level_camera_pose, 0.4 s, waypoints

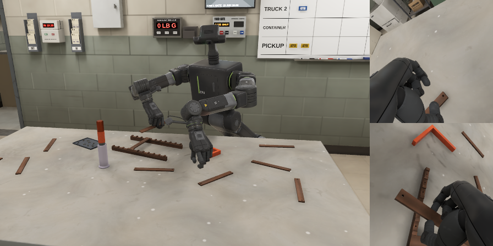R -157 529 1546, -12 98 15, 73 19 -66, 7, tips 18 31 106, 18 62 108, 7 45 63, -10 43 56, -22 41 51. L 43 544 1123, 0 100 1, -34 -1 94, 18, tips 17 -24 106, 17 -70 107, 6 -44 74, -10 -40 66, -21 -39 59. Base. Camera 618, 0 31 95, 100 1 0
R461632636488598515573519434007t500500500i500500500m500500500r500500500l500500500 L511636531500600501466499594018t500500500i500500500m500500500r500500500l500500500 B500500500

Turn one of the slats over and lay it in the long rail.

R460632637488598515573519434000t500503498i501494497l501499501 L510636531500600501466499594018t500499500l500500499 B527442562
